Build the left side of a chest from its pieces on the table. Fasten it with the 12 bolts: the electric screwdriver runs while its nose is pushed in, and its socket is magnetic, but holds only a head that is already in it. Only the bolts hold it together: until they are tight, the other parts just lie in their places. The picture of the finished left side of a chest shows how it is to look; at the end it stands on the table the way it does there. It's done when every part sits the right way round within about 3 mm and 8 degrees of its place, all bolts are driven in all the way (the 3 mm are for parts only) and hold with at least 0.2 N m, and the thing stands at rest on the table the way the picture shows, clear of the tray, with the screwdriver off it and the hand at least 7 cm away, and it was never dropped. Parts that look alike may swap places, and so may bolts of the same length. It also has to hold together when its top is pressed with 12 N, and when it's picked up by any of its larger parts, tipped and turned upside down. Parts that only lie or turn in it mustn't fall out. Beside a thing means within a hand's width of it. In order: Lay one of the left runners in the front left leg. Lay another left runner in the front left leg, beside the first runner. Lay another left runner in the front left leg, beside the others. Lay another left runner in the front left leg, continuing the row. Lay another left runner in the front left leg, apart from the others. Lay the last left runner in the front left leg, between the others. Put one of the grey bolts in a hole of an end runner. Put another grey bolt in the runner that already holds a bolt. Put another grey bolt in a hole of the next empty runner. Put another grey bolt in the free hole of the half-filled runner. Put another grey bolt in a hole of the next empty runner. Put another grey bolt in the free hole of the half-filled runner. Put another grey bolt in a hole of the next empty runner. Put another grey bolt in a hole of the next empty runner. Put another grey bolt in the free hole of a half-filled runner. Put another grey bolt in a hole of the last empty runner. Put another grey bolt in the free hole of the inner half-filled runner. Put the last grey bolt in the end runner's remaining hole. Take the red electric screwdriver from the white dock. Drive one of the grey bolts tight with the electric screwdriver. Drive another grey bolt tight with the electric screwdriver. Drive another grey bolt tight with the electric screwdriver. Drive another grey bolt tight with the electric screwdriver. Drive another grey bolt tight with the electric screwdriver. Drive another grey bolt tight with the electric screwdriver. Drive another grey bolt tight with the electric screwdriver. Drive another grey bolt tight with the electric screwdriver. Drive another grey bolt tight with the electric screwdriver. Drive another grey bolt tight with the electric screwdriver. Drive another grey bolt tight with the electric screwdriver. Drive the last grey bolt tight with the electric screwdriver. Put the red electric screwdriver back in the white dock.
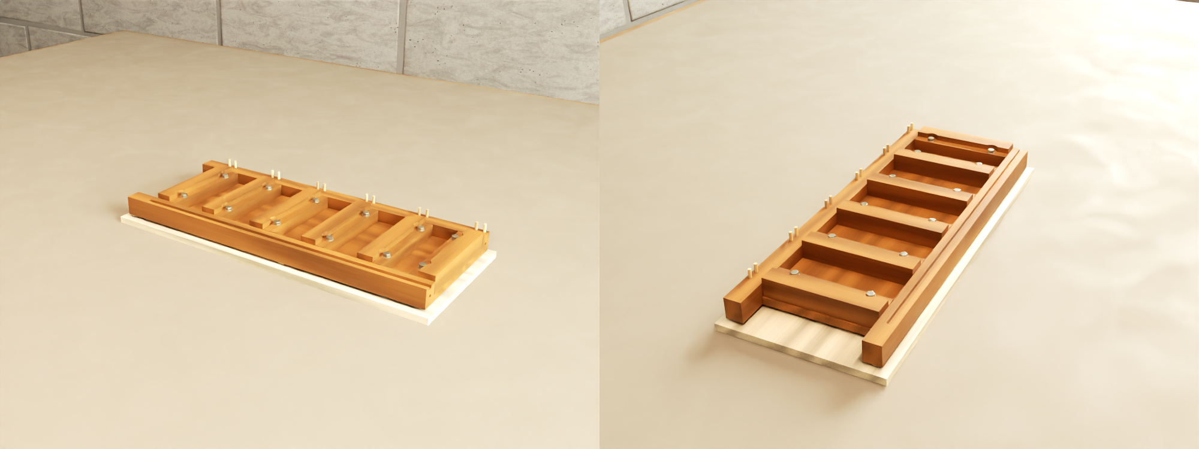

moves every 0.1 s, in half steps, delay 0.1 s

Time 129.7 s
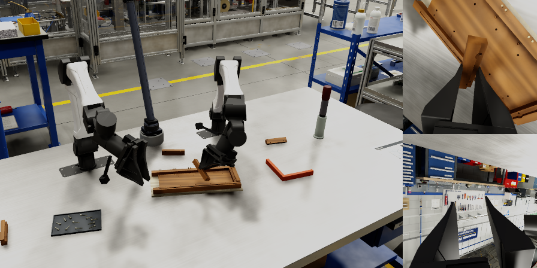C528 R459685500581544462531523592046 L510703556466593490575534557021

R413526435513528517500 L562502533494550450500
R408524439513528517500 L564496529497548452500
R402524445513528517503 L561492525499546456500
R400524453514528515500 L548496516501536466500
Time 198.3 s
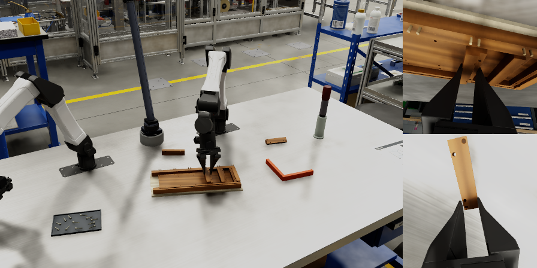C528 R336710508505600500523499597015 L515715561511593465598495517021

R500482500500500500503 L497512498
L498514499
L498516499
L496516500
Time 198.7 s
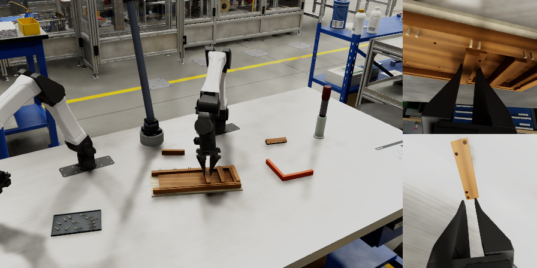C528 R336708508505600501523498597014 L515716561511593464598495517021

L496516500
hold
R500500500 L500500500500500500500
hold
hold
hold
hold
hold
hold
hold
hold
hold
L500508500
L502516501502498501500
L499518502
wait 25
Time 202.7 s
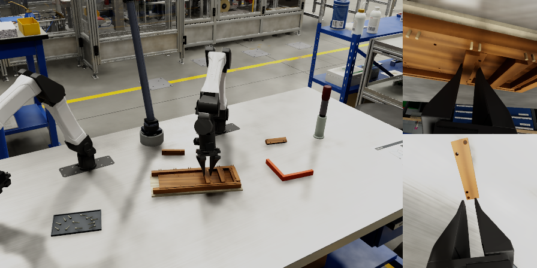C528 R336708508505600500523499597014 L515716561511593464598495517021

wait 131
R500500500500500500505 L499518502502500501504
L499512502
R501498498500500500517 L502506501500498500514
L500504500
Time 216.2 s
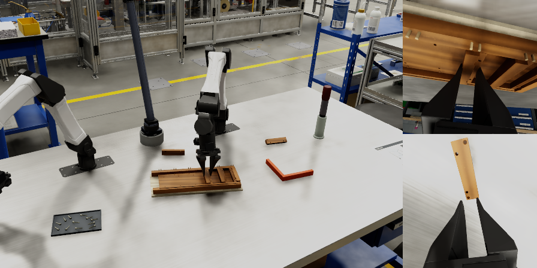C528 R336708508505600500523498597030 L515716561511593464599495517032

R501500498500500500511 L501502498500500500492
R501506498
R503516502501500498500 L501502498500498500504
R505532503 L501498498
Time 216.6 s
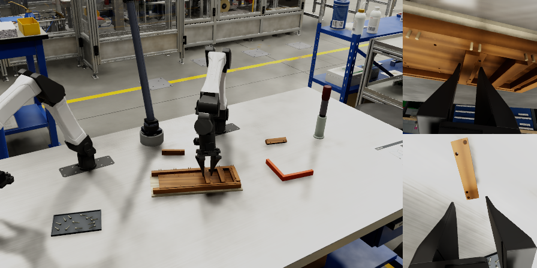C528 R336709508505600500523499597044 L514716561511593464598495517029

R508544502 L502490497
R506546501 L499482497
R504540500501498498496 L497472496
R504530500 L498462499
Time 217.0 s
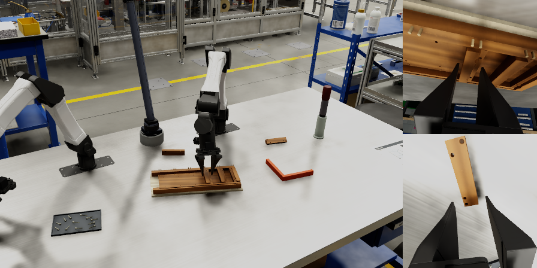C528 R337716509506600501523498597044 L514714561511593464598495517031

R505522498501500498481 L500452500497500501504
R503514499 L500452500
L498460499497500501497
L497474498
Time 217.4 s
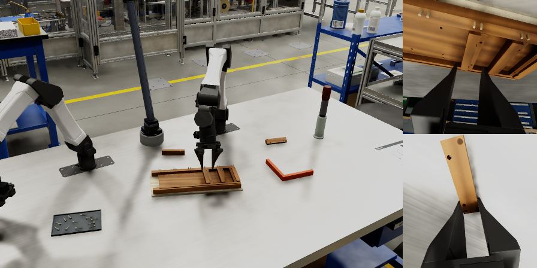C528 R337719509506600501523498597023 L514707561511593464598495517035

R503506499 L498484499
hold
R504506497500498500491
L498494499
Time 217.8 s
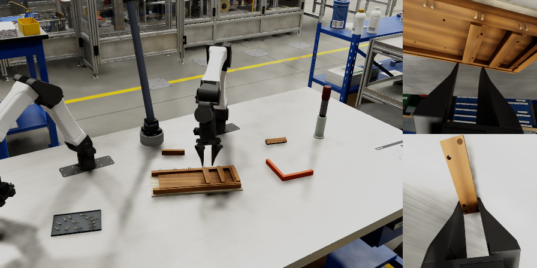C528 R337719509506600501522498597022 L514705561511593464598495517032

R503506502501500498500
hold
hold
R503506499501500498490
hold
hold
R503506499
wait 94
R502500501 L493500492497496505500
R499490502500500500500 L488512480493492512505
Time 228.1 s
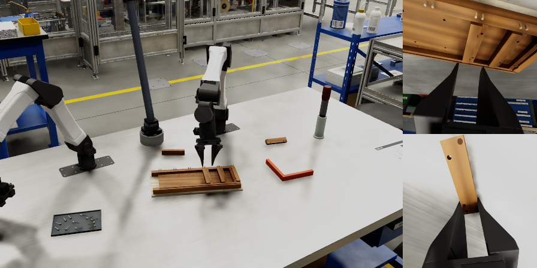C528 R337718509506600501523498597021 L514705561510593464598496518032

R500474500 L476520457486486524500
R500458496497500501500 L470526435477478537500
R507446483493504501500 L469524421472474546500
R517446470488510500500 L469518416471474552500
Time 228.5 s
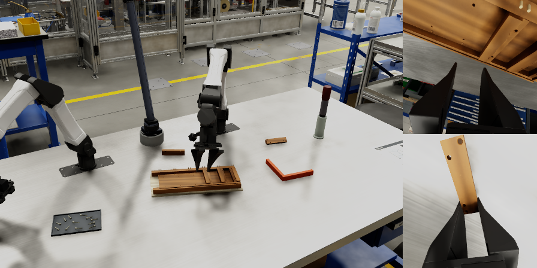C528 R338714509506600501523497597021 L509708551497588453595517527037

R539458451483518497500 L473504414470478557500
R560476435476524493500 L477490418469480558500
R577488429475528488500 L483476424468484560500
R586494429475530484500 L485468429469488563506
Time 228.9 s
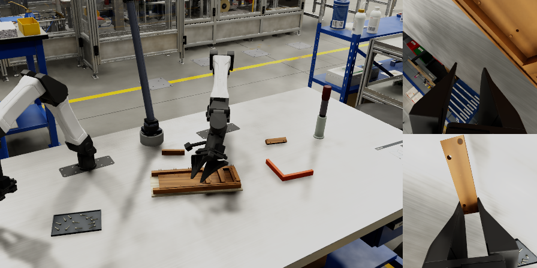C528 R348708497509599486538510592021 L503706533471567432571563532037

R591498436477528480500 L491462442469494563500
R593498440478526478500 L497454457471500564500
R598494440482524476500 L505450480474508563500
R601490442482522474500 L512446500475516561500
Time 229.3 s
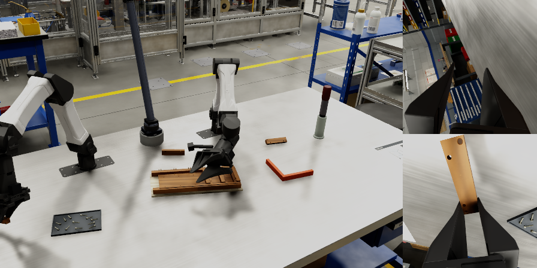C528 R366708484519593470556515581021 L502696523449534421536592516043

R606486447483520472500 L518450529475526557500
R607486452485518469500 L523456557478534552506
R608482460488516468500 L525472578485540540500
R608478467491514467500 L522488588490540526497
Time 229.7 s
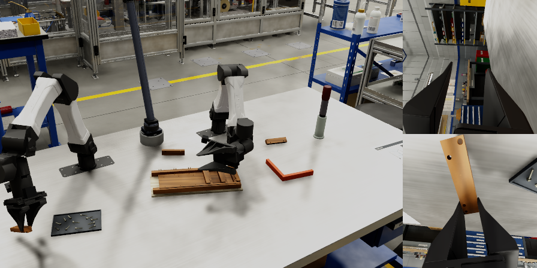C528 R387706475532585458569509572021 L506686532427500431502600497049

R606476475494512467500 L510502572494534515500
R608474480496510466500 L496508548499524506500
R611472487499508465500 L485508523501516503500
R614468493499506465500 L480504503500508500500
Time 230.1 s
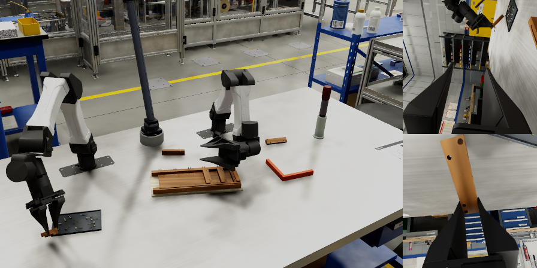C528 R405703471545576454574496567021 L506686542417493445495600495046

R613470499502504464500 L480504495
R611472503505502464500
R609478506506500464500 L495502497
R608488513509500464500
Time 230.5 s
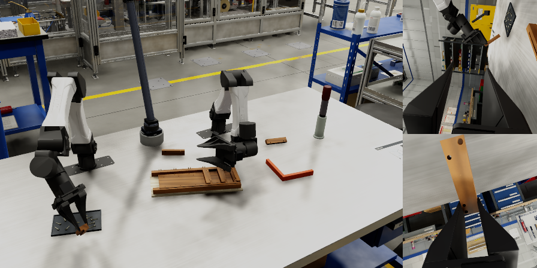C528 R429698471563563455572474564021 L503686542416493447495600495046

R607492519513498464500
R606488528515496465500
R607486535517492466500
R603490545521490466500
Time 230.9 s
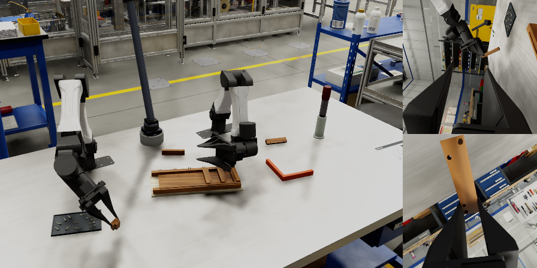C528 R450695476578550462562452562021 L503686542416493447495600495046

R600490552523490467500
R596490558524488470500
R592488565526486471500
R588484572527484472500
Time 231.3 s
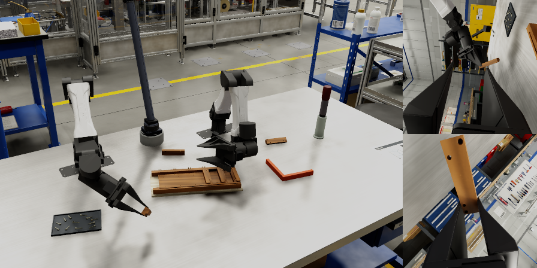C528 R469693487590538476544431557021 L503686542416493447495600495046

R582480578529480473500
R578480581530478476500
R568482587532478479500
R562484594533476482500
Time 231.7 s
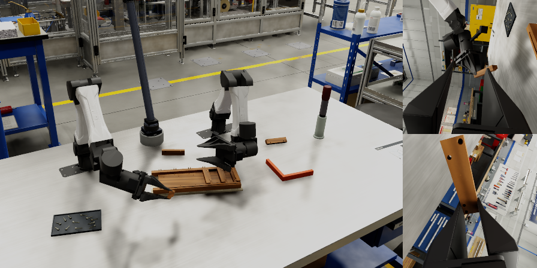C528 R485688502597525495524414545021 L503686542416493447495600495046

R554484599534474485500
R548480603536470486500
R538480604534470489500
R528484601532470493500
